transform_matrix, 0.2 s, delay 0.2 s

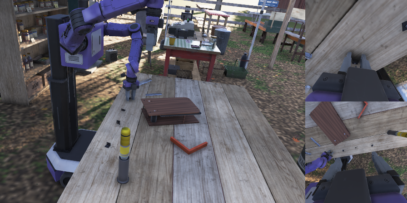R 515 -445 451, 0 0 -100, 0 -100 0, 94. L 387 -113 14, 0 0 -100, -79 -62 0, 30. Base. Camera 598 -1463 685, -4 89 -45, 99 10 10
right matrix: 1.000 -0.001 0.001 0.515 -0.001 -1.000 0.002 -0.445 0.001 -0.002 -1.000 0.451; gripper: 0.094
left matrix: 0.616 -0.788 -0.002 0.387 -0.788 -0.616 0.002 -0.113 -0.003 0.001 -1.000 0.014; gripper: 0.030
base: 0.000 0.000 0.000

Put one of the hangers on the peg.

right matrix: 1.000 0.008 0.008 0.515 0.008 -1.000 -0.002 -0.443 0.008 0.002 -1.000 0.450
left matrix: 0.616 -0.788 0.005 0.387 -0.788 -0.616 -0.002 -0.113 0.004 -0.003 -1.000 0.018; gripper: 0.000
